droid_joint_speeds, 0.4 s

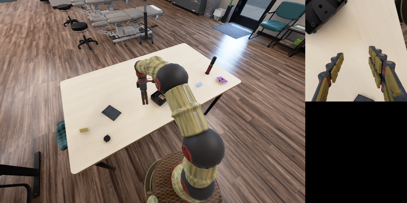R joints -15 22 36 65 3 72 -74, 600 171 119, -28 -3 -96, -96 3 27, 57. Torso joints 124. Base. Camera 51 184 846, 58 -8 -81, -13 -99 0

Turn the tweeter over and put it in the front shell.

[-0.29, 0.12, -0.07, -0.06, 0.16, 0.27, -0.63, 0.54, 0.000, 0.000, 0.000, 0.000]
